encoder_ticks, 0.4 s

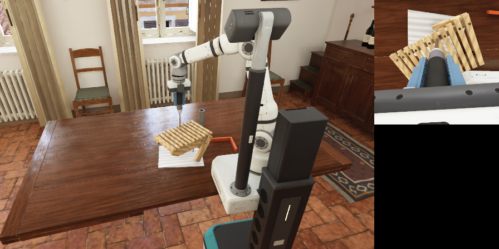R joints -47 10 103 0 67 41, 374 337 315, -1 0 -100, 11 -99 0, 31. Torso joints 455. Base. Camera -795 508 874, 85 -15 -50, -18 -98 0
1513,2165,3223,2049,2807,2511,31,455,0,0,2048

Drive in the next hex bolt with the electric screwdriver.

1513,2167,3227,2049,2801,2512,0,455,0,0,2048
